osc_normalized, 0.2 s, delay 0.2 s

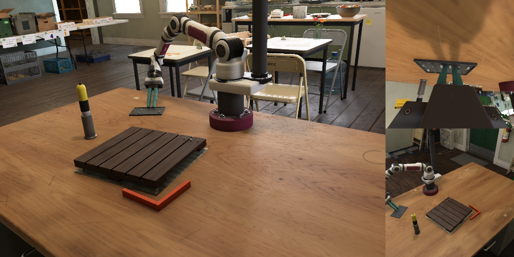R 30 -410 21, 62 35 -70, -49 87 0, 13. Camera 1049 673 506, -71 -59 -38, -62 78 -7

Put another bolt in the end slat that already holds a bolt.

[-0.003, -0.002, -0.004, 0.000, -0.004, 0.011, 0.68]
